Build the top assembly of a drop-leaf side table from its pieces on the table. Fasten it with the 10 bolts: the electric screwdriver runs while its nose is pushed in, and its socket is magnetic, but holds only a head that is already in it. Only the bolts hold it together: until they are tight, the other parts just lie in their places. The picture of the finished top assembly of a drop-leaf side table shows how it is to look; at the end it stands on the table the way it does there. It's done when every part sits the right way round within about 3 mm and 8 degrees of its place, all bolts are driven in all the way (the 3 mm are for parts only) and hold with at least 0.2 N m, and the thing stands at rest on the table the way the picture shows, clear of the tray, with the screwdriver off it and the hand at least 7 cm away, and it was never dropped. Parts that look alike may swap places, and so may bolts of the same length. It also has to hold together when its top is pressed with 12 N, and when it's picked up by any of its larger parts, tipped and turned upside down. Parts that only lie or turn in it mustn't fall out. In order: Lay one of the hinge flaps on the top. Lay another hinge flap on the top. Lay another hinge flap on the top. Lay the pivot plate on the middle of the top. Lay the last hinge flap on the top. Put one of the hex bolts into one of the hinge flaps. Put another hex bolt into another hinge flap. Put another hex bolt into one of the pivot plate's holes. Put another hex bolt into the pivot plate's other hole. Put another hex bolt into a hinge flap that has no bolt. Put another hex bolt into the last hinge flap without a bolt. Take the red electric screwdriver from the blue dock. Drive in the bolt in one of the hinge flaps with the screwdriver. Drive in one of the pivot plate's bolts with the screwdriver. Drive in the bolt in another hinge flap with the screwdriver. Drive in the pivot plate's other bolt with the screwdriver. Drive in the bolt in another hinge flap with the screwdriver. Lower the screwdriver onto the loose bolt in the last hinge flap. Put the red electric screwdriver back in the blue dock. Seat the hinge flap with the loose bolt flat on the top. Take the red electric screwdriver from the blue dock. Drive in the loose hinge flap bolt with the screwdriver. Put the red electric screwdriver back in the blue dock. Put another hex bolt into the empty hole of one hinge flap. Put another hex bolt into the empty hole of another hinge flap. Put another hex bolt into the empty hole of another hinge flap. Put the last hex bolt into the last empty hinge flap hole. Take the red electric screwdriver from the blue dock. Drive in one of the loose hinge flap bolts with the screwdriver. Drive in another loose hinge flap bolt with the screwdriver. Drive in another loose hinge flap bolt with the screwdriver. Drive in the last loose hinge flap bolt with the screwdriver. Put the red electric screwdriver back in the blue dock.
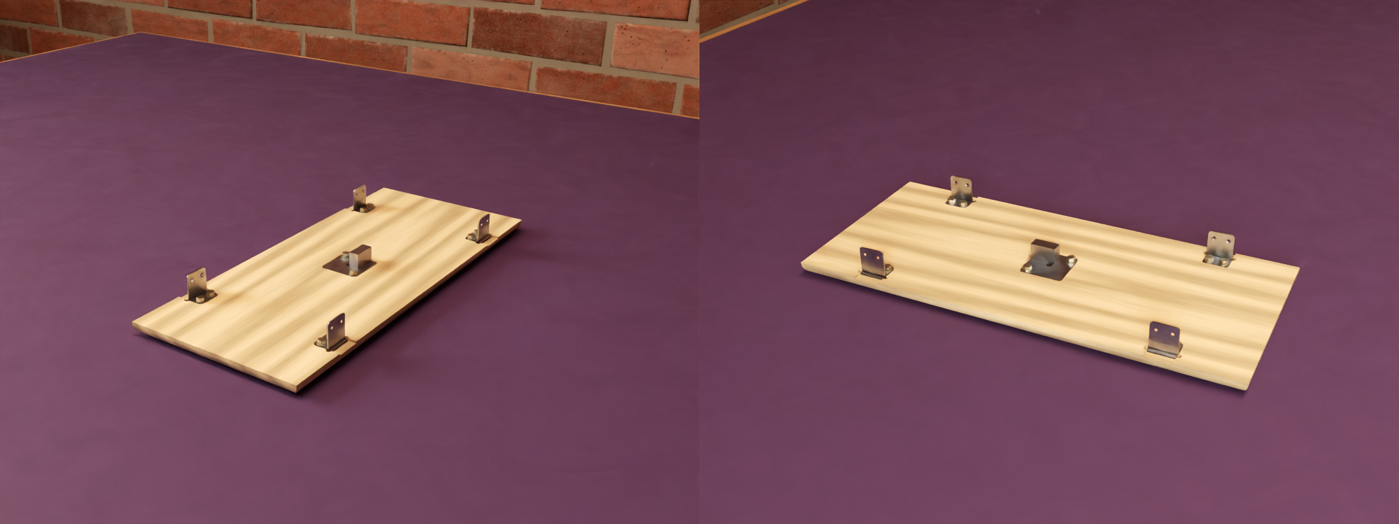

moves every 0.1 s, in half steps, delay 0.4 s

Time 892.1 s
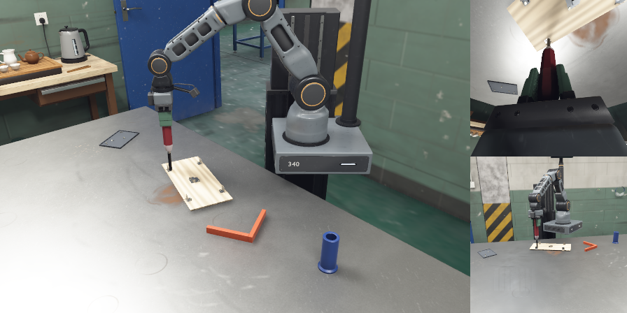C526 R442624564500600500511500401029e516533569

hold
R499518502
hold
hold
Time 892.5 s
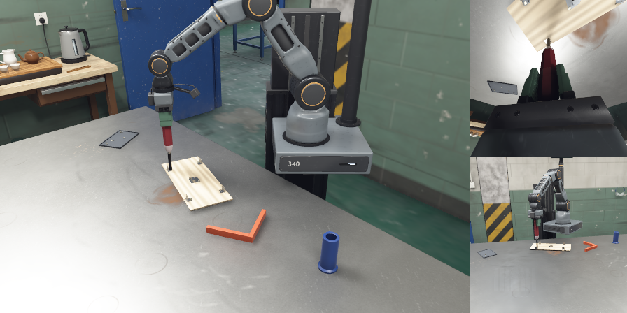C526 R442625564500600500511500401029e515533569

R500518500
hold
hold
hold
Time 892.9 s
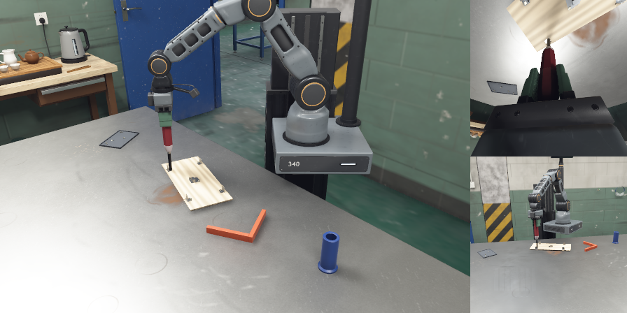C526 R442625564500600499511499401029e515533569

R502518501
hold
hold
hold
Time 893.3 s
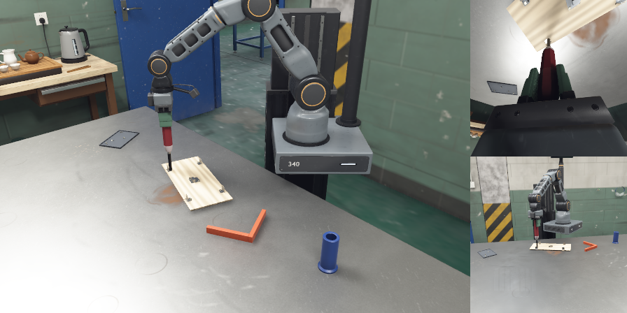C526 R442625564500600500511500401029e515533569

hold
R500518500
R501518498
hold
